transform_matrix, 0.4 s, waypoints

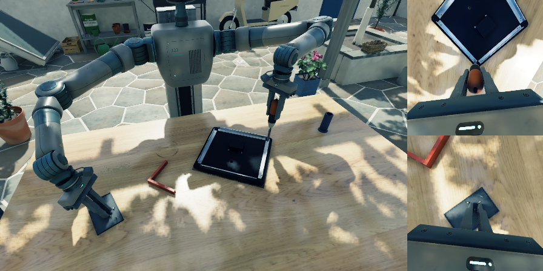R 711 -438 21, 13 34 -93, 93 -37 0, 13. L 520 302 182, 0 1 -100, -92 -38 0, 36. Base. Camera 1224 -180 743, -74 17 -64, 25 97 -3
right matrix: 0.343 0.930 0.129 0.711 0.868 -0.366 0.335 -0.438 0.359 -0.003 -0.933 0.021; gripper: 0.013
left matrix: 0.383 -0.924 -0.003 0.520 -0.924 -0.383 0.005 0.302 -0.006 0.001 -1.000 0.182; gripper: 0.036
base: 0.000 0.000 0.000

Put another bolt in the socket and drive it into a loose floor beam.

right matrix: 0.344 0.930 0.131 0.712 0.867 -0.368 0.335 -0.438 0.360 -0.002 -0.933 0.018
left matrix: 0.383 -0.924 -0.004 0.520 -0.924 -0.383 0.006 0.301 -0.007 0.002 -1.000 0.182; gripper: 0.000
